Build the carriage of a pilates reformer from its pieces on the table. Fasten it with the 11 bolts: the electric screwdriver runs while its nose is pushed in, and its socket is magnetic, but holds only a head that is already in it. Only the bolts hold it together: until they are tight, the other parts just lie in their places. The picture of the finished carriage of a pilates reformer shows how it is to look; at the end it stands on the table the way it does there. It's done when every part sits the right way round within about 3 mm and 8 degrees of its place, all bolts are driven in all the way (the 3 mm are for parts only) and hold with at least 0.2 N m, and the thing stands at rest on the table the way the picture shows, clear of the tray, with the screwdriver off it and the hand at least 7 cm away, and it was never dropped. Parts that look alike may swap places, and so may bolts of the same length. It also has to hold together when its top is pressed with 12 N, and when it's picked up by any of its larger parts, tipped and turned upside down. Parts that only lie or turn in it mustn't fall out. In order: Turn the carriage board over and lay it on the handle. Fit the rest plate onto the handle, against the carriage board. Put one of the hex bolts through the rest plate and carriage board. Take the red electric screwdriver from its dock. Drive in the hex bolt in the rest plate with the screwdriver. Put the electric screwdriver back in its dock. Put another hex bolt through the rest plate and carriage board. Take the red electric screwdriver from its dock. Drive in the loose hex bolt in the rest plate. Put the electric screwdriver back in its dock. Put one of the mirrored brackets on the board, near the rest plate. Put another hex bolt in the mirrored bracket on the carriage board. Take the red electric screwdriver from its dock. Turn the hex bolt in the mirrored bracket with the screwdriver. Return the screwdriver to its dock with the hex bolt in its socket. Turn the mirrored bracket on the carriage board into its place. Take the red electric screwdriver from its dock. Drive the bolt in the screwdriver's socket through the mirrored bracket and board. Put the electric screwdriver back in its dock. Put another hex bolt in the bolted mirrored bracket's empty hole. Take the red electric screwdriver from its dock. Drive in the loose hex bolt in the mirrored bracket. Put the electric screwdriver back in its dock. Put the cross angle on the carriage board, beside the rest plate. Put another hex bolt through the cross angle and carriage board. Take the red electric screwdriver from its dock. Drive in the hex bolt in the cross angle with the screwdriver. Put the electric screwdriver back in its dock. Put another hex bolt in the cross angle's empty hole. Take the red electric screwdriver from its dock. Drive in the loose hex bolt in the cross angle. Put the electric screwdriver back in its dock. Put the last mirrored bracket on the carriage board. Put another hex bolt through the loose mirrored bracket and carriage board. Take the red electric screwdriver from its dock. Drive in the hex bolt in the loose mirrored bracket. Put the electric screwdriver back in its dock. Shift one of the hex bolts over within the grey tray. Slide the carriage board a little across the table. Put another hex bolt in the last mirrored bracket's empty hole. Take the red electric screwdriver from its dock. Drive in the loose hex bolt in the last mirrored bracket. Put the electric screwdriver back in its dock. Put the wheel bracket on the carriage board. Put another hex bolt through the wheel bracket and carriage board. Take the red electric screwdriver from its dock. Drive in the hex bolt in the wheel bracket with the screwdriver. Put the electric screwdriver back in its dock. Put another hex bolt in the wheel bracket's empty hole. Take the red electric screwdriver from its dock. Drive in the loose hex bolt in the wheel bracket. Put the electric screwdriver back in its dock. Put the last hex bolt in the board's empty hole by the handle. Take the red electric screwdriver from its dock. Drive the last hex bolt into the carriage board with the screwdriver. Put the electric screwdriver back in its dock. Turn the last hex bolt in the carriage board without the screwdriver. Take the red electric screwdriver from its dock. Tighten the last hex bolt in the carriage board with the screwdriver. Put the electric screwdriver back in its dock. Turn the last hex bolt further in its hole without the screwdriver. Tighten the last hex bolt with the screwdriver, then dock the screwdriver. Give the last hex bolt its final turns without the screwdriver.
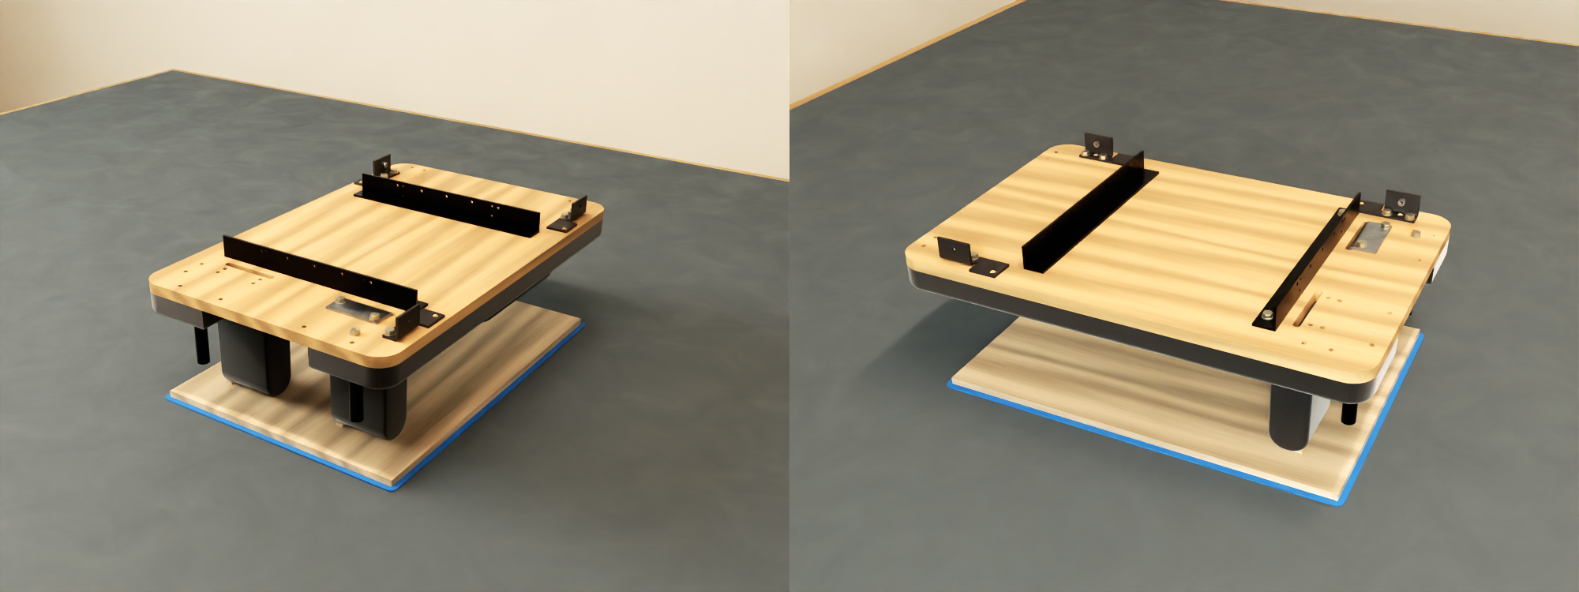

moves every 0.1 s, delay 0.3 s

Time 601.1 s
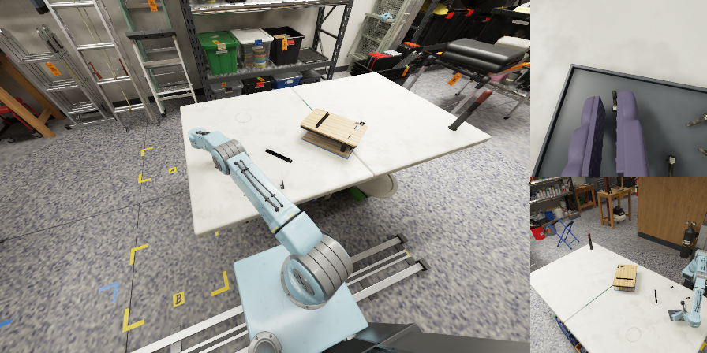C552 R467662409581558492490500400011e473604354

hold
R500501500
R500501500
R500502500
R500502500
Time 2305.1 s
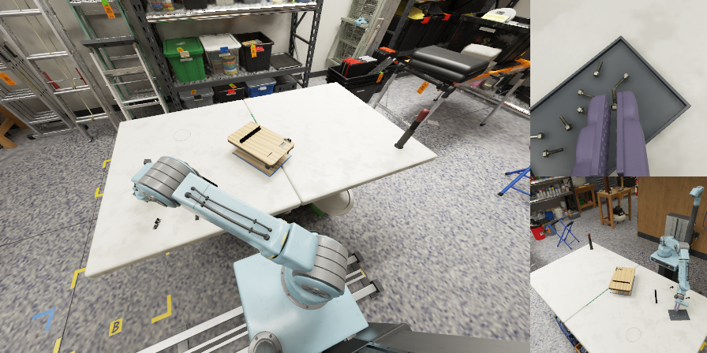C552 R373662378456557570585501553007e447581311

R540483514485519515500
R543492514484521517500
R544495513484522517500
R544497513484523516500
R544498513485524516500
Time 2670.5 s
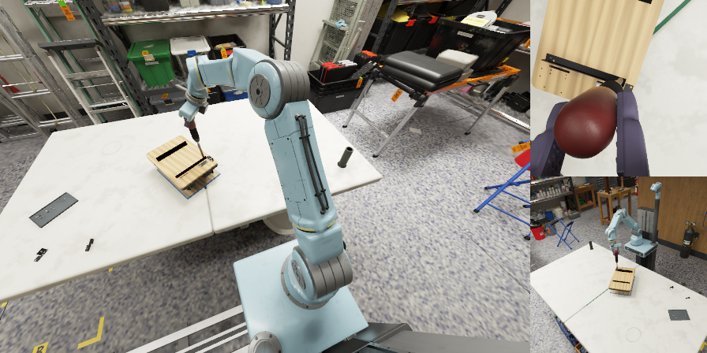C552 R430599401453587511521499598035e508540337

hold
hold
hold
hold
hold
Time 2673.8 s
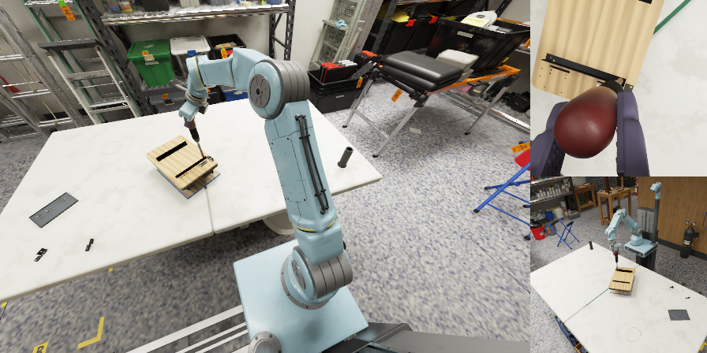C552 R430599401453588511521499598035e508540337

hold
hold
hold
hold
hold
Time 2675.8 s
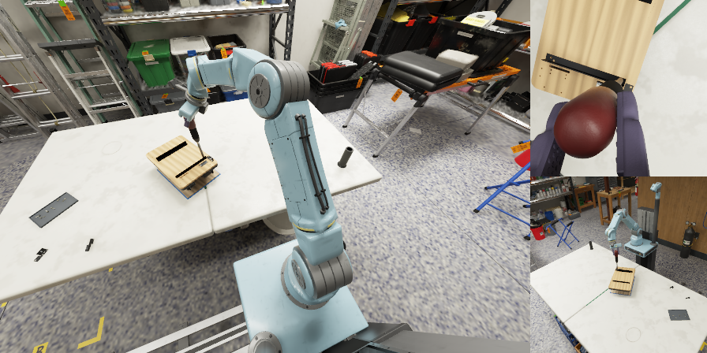C552 R430599401453588511521499598035e508540337

hold
hold
hold
hold
hold
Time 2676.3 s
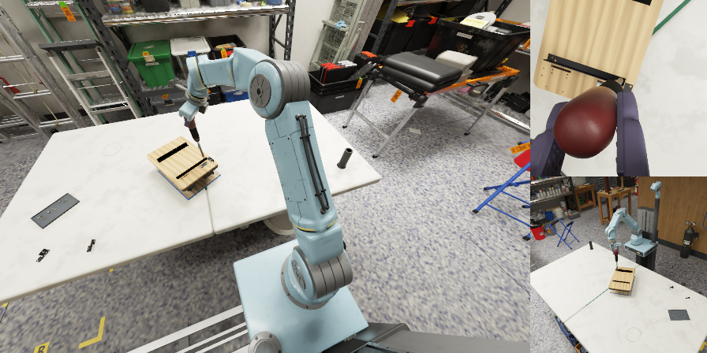C552 R430599401453588511521499598035e509540337

hold
hold
hold
hold
hold
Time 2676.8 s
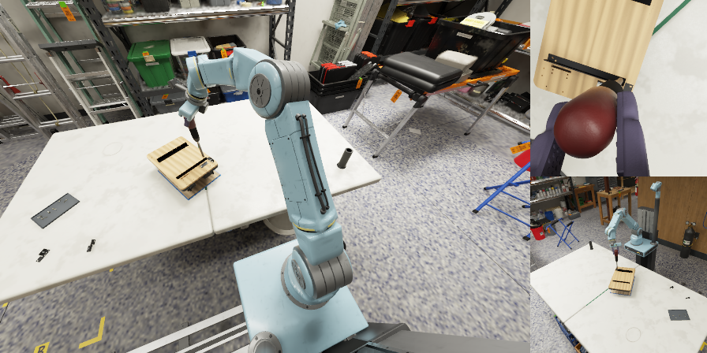C552 R430599401453587511521499598035e509540337

hold
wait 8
R500499499
R501500497
R502500495500501501500
R503499495
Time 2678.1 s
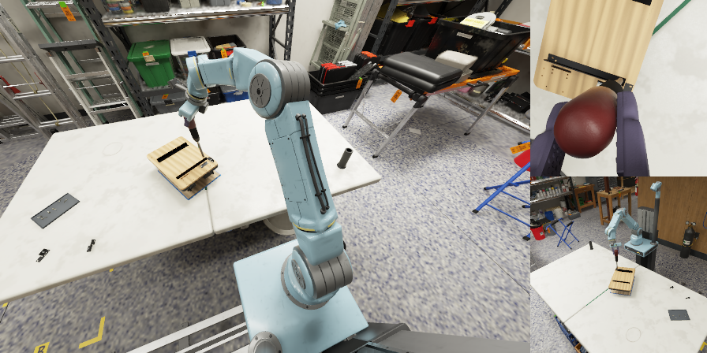C552 R430599401453587511521499598035e509540337

R502499496
R501499498
R502499498
hold
hold
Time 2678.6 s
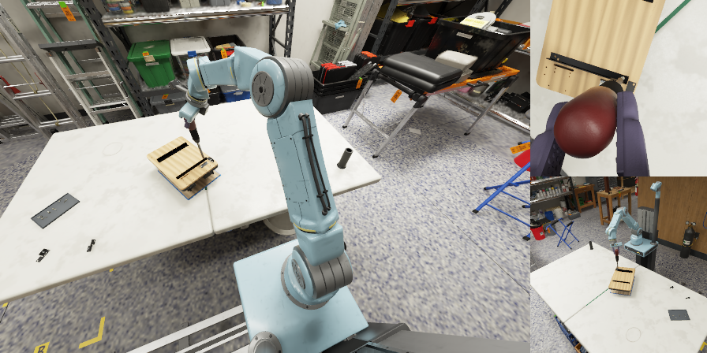C552 R431599399452587512522499598035e510538335

hold
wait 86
R500499500
R498500503
R497500506499500500500
R497501505
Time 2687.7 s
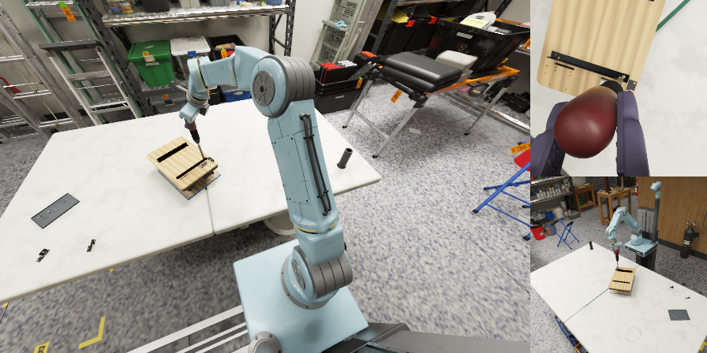C552 R431599399452587511522499598035e510538335

R498501503
R500501501
hold
hold
R500499500
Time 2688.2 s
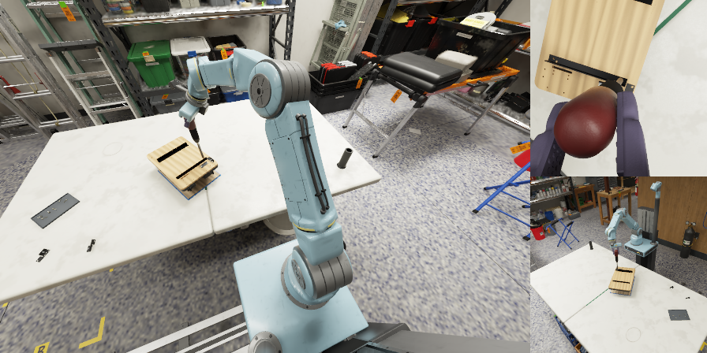C552 R430600401452587511522500598035e509540337

hold
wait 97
R500499499500501500500
R501499497
R501499496501500499500
hold
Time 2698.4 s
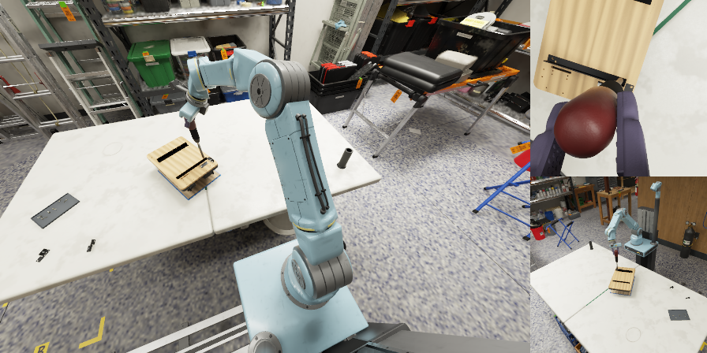C552 R430600401452587511522500597035e509540337

hold
hold
hold
hold
hold
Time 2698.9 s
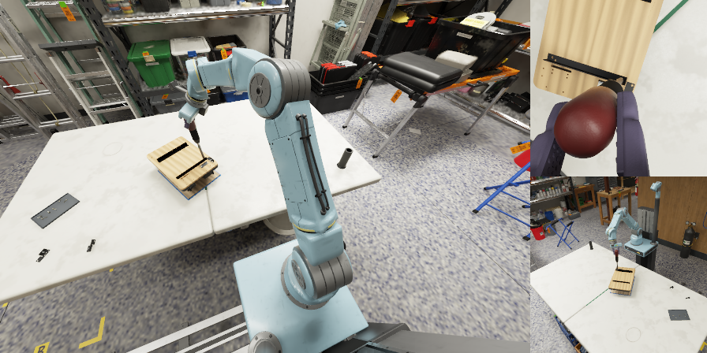C552 R430600400453588512523499597035e508539336

hold
hold
hold
hold
hold
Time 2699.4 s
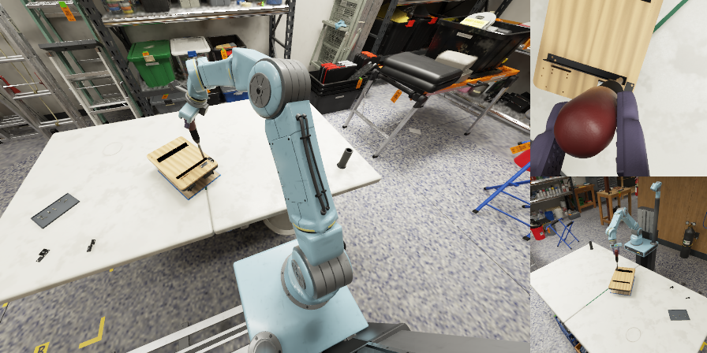C552 R430600400453588512523499597035e509539336

hold
hold
hold
hold
hold
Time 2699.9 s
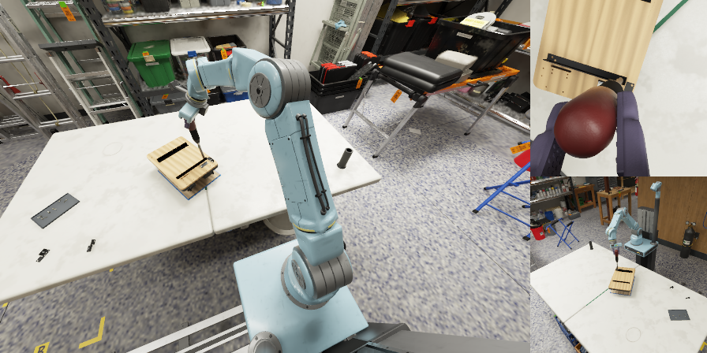C552 R430600400453588512523499597035e509539336

hold
hold
hold
R500499502498500500500
hold
R500500502
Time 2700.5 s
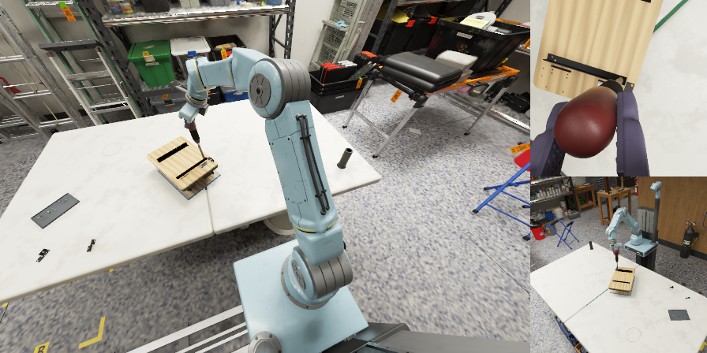C552 R430600400453588512523499597035e509539336

R500499500
hold
hold
hold
hold
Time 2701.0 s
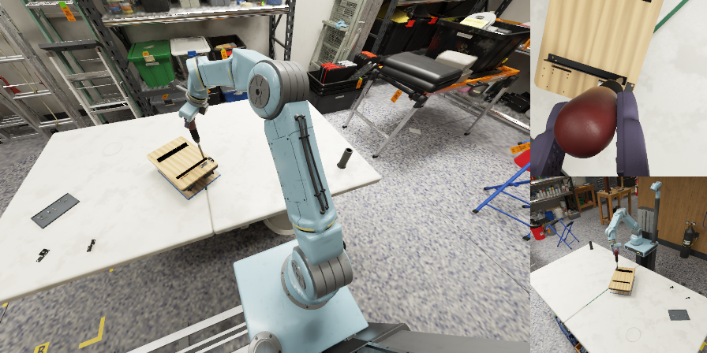C552 R430600401453588511523500597035e508540337

hold
hold
hold
hold
hold
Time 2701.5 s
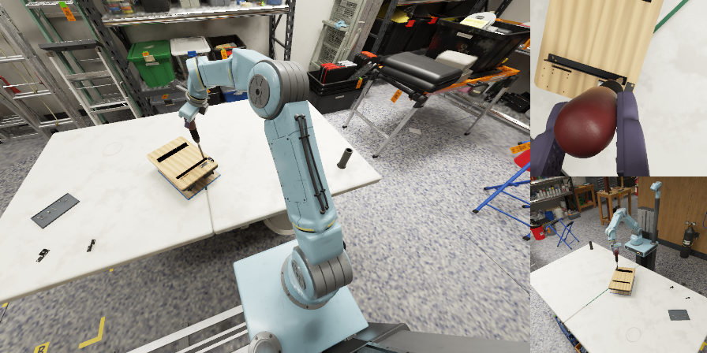C552 R430600401453588511523500597035e508540337

hold
hold
hold
hold
hold
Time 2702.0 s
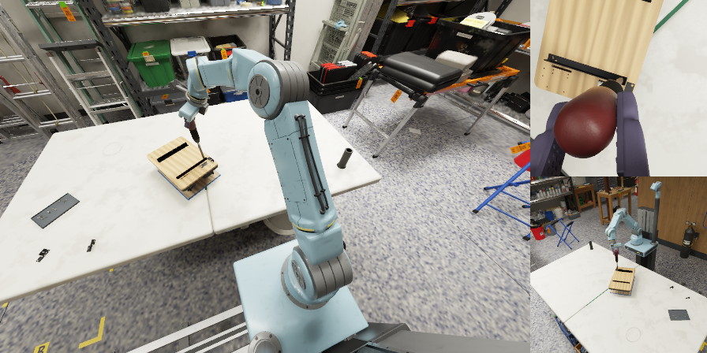C552 R430600401453588511523500597035e508540337

hold
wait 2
R501499500500500501500
R501500499
R501500499499500501500
hold
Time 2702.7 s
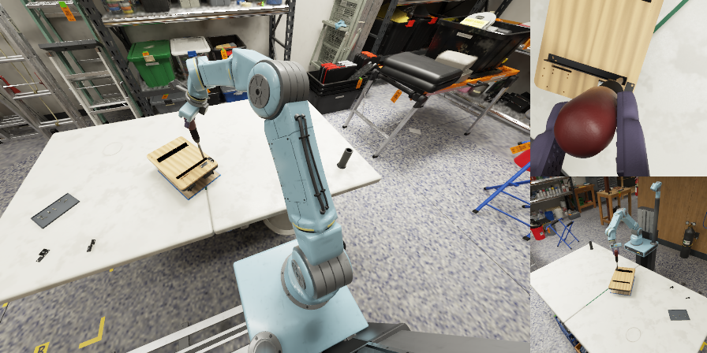C552 R430600401453588511523500597035e508540337

hold
hold
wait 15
R501499500
R501499500501500500500
R501499500
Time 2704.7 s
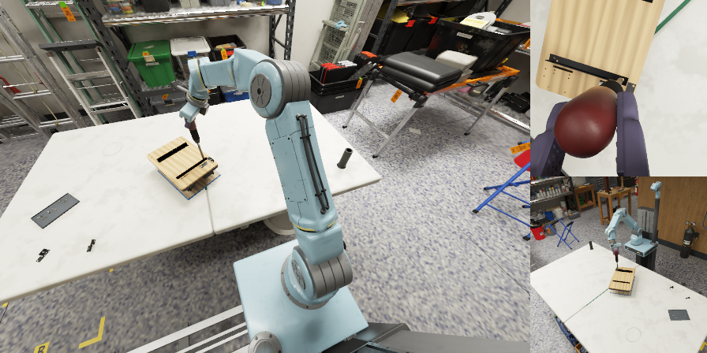C552 R430600401452587510523501597035e509540337

hold
R501499500
hold
hold
hold
hold
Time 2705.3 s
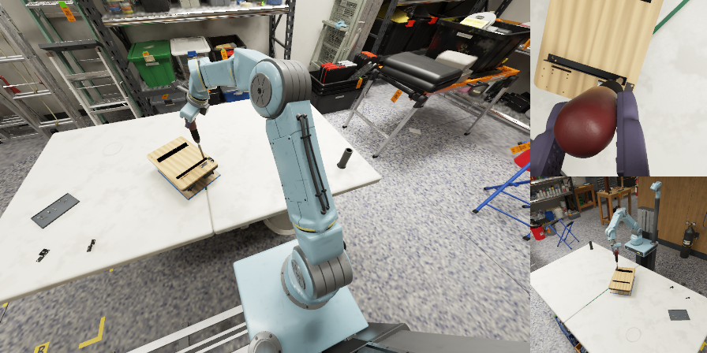C552 R431600401452587511523500597035e509540336

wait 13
R500499499
R500499498501500500500
hold
R500499499
hold
hold
hold
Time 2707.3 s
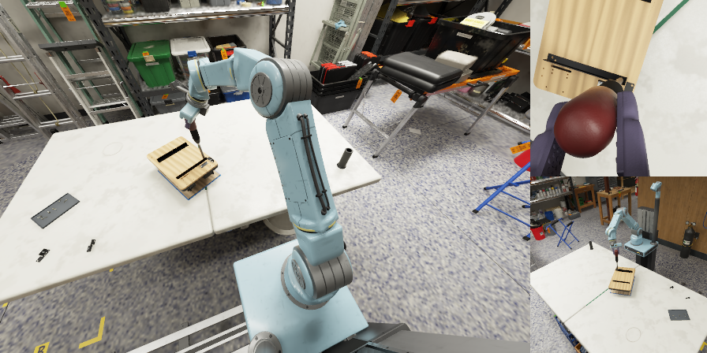C552 R431600400452587512523499597035e509539336

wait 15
R500499500499500501500
R500499502
R501499503499500501500
hold
hold
hold
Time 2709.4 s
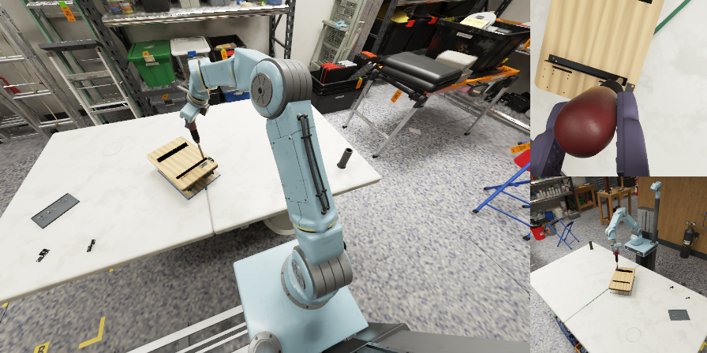C552 R431600401452587511523500597035e509540336

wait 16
R500501500
R500503500
R500503499499500500500
hold
R500501500
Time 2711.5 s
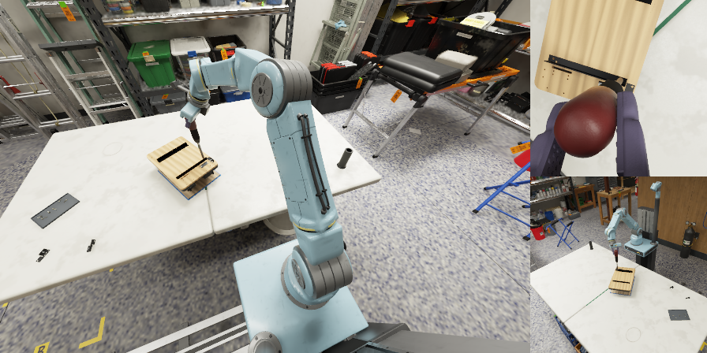C552 R431601401451587511523501597035e509540337

hold
hold
hold
hold
hold
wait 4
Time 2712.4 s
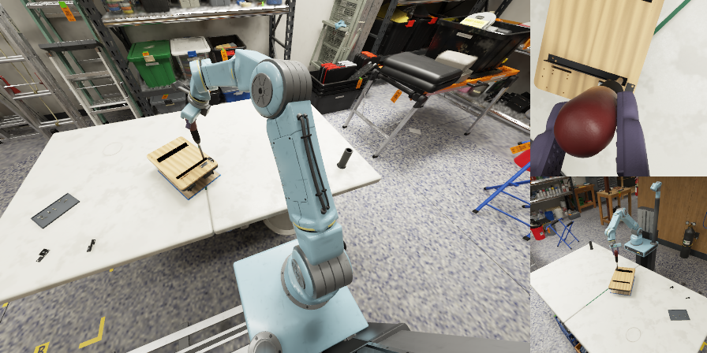C552 R431601401451587510523501597035e509540337

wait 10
R500502500
R500503500
R500504500
R499504500
R499505500
R499505500
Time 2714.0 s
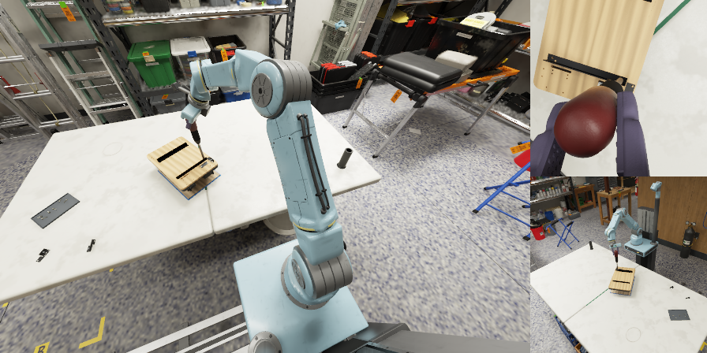C552 R431602401451587510523501597035e509540337

R500505499
R500506500
R499505500
hold
hold
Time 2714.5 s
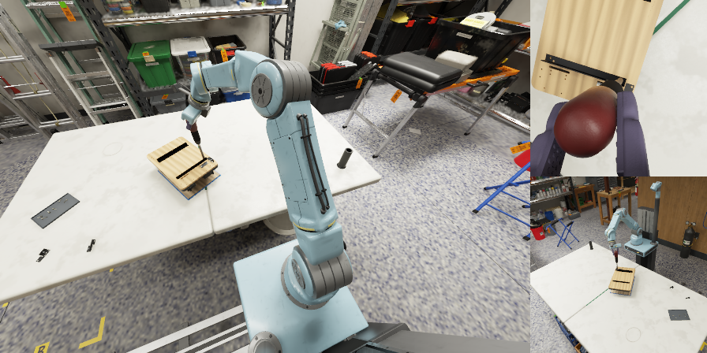C552 R431603401451587511523501597035e509540337

hold
hold
R499505499
hold
hold
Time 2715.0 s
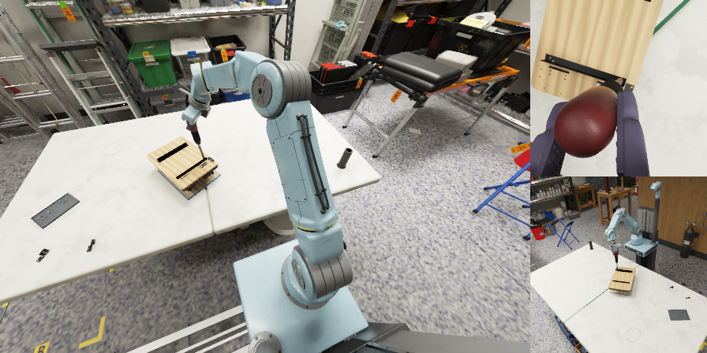C552 R431603401451587511523501597035e509540338

hold
hold
R499505499
hold
hold
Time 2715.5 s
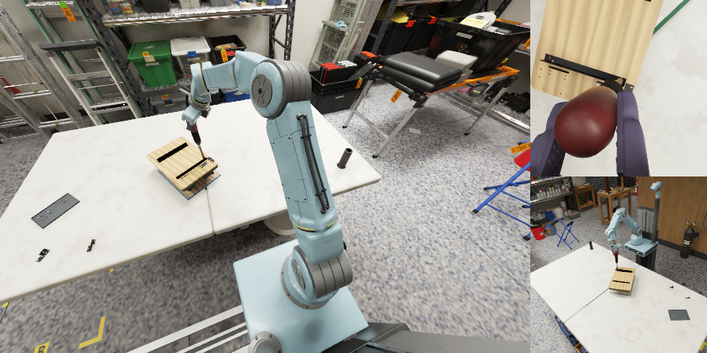C552 R431603401451587511523501597035e509540338

hold
hold
hold
hold
hold
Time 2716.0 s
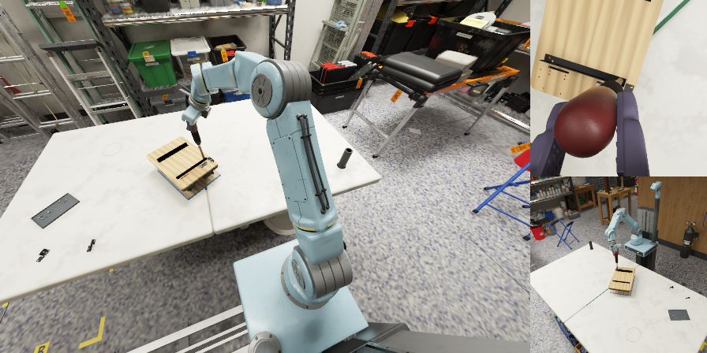C552 R431603401451587511523500597035e509540337

R499505500
hold
hold
hold
R499504499
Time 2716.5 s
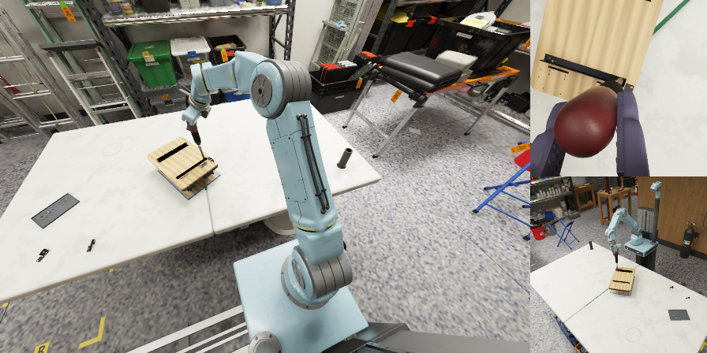C552 R431603401451587511523501597035e509540338

hold
hold
R499505499
hold
hold
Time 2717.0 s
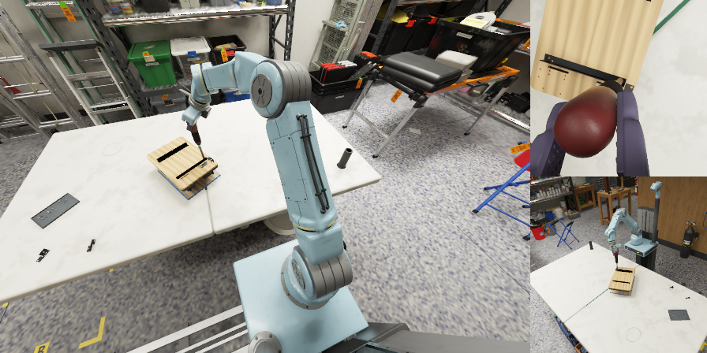C552 R431604401451587511523501597035e509541338

R499505499
hold
hold
hold
hold
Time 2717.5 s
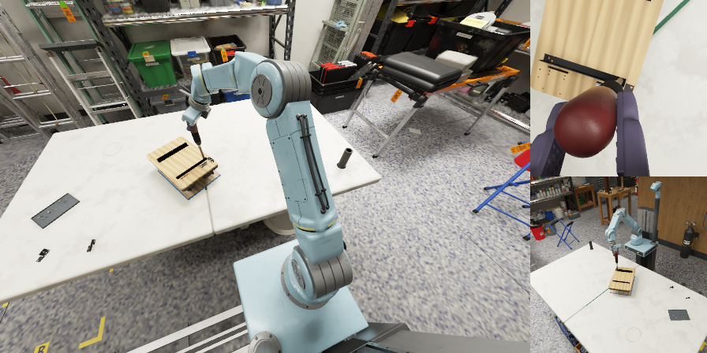C552 R431604401451587511523500597035e509540338

hold
hold
R499505499
hold
R499505499
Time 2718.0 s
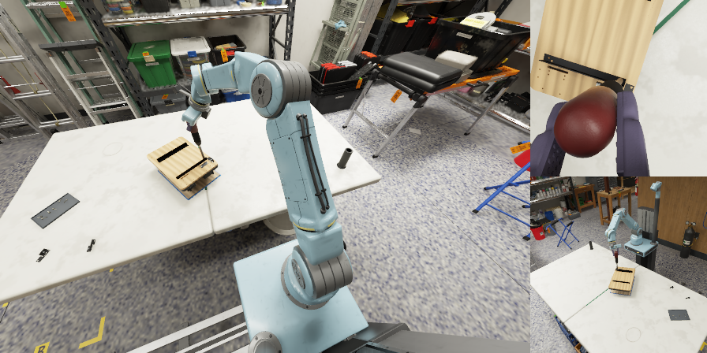C552 R431604401452587511523500597035e509540338

hold
hold
R500505500
hold
hold
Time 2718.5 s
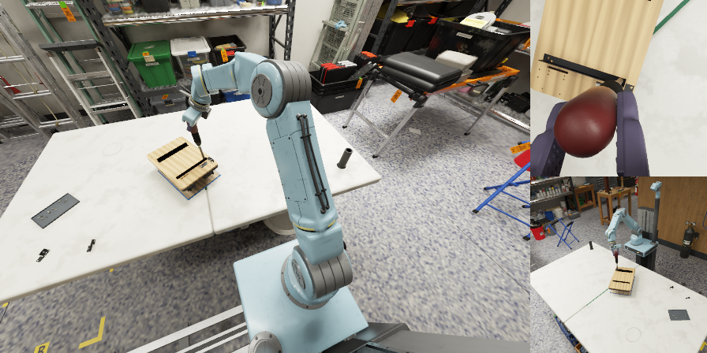C552 R431604401451587511523500597035e509540338

hold
hold
hold
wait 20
R499504499
R499502499
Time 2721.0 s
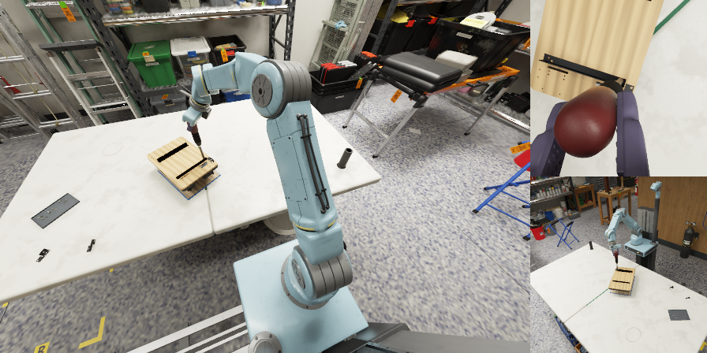C552 R431604401451587511523501597035e509541338

R499501499
R499501499
R500500500
R500500500
R500500499
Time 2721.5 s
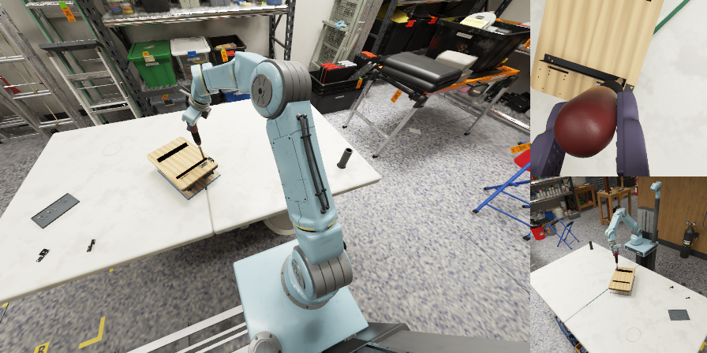C552 R431604401451587511523500597035e509540337

R499499499
R499498499
hold
R500497499
hold
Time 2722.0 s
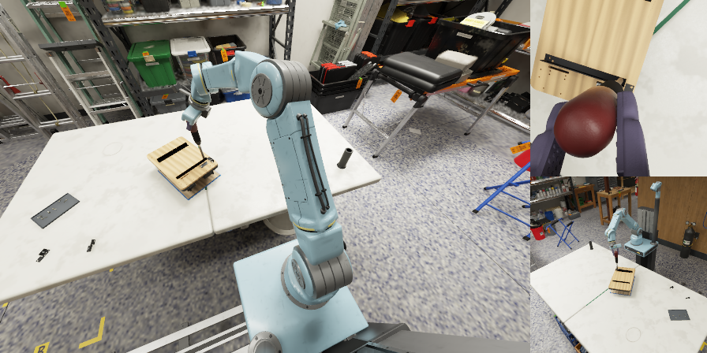C552 R431603401452587511523501597035e509540337

hold
hold
hold
hold
hold
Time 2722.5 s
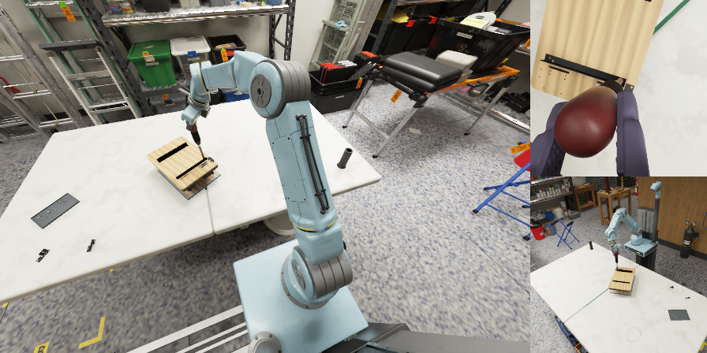C552 R431603401452587511523501597035e509540337

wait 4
R501498500
R501494500
R501491501
R500490501
R499492500
